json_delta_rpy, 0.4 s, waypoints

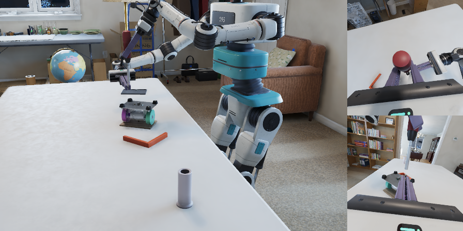R 588 -95 154, 8 98 -17, 100 -8 0, 3. L 597 -68 315, 56 -15 -82, -26 -97 0, 30. Base. Camera 981 1400 572, -36 -87 -34, -92 39 0

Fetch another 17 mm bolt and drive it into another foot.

{"right": {"position": {"x": 1.1, "y": 17.1, "z": -2.8}, "rotation": {"roll": -0.2, "pitch": -0.3, "yaw": -0.1}, "grip": 0.03}, "left": {"position": {"x": -0.6, "y": 0.0, "z": 1.1}, "rotation": {"roll": 0.0, "pitch": -0.1, "yaw": 0.0}, "grip": 0.00}, "base": {"forward": -0.1, "left": -0.1, "turn_left": 0.0}}
